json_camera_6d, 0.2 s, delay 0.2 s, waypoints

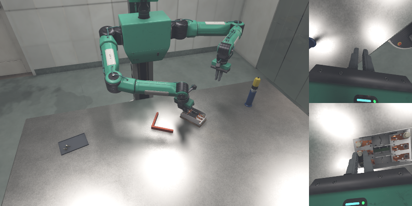R 193 42 1324, 22 53 82, 77 42 -48, 14. L 415 -160 1395, 0 76 65, -77 -42 49, 11. Base. Camera 943, -1 -76 -65
{"right": {"position": [0.193, 0.042, 1.324], "rotation": [0.596, -0.736, 0.320, 0.773, 0.418, -0.477], "gripper": 0.014}, "left": {"position": [0.415, -0.160, 1.395], "rotation": [-0.643, 0.502, -0.579, -0.766, -0.419, 0.487], "gripper": 0.011}, "base": [0.000, 0.000, 0.000]}

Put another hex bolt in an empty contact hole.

{"right": {"position": [0.193, 0.043, 1.325], "rotation": [0.593, -0.740, 0.316, 0.772, 0.413, -0.483], "gripper": 0.010}, "left": {"position": [0.414, -0.160, 1.395], "rotation": [-0.638, 0.507, -0.580, -0.770, -0.410, 0.489], "gripper": 0.011}, "base": [0.000, 0.000, 0.000]}
